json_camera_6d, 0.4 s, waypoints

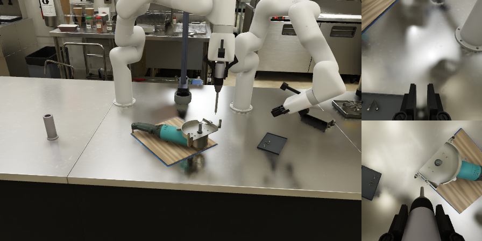R 154 -190 1094, -4 95 31, -99 -8 12, 38. L 444 -43 1257, -68 36 64, 49 -43 76, 15. Camera 674, 3 -88 -48
{"right": {"position": [0.154, -0.190, 1.094], "rotation": [-0.136, 0.300, -0.944, -0.990, -0.082, 0.117], "gripper": 0.038}, "left": {"position": [0.444, -0.043, 1.257], "rotation": [-0.551, -0.827, -0.115, 0.489, -0.431, 0.759], "gripper": 0.015}}

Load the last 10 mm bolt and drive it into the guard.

{"right": {"position": [0.112, -0.161, 1.068], "rotation": [-0.058, 0.306, -0.950, -0.998, -0.042, 0.047], "gripper": 0.000}, "left": {"position": [0.518, -0.062, 1.269], "rotation": [-0.670, -0.732, 0.122, 0.602, -0.440, 0.667], "gripper": 0.015}}
